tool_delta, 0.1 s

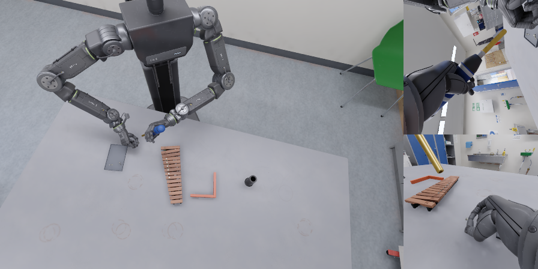R -296 1106 421, 65 76 -3, 3 -7 -100, 0, tips 15 35 90, 16 46 91, 6 37 55, -8 35 49, -18 34 45. L -184 915 361, -21 21 -96, 91 39 -12, 0, tips 14 -47 101, 18 -60 104, 4 -34 103, -10 -49 102, -23 -48 91. Base. Camera 1137, 5 92 40, 100 -5 0

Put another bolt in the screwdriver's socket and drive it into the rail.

R503499495490511505500t500502499i501497498m500500501r500500500l500500501 L500497498502500502500t498488494i500503500m500504498l501501499 B500500500
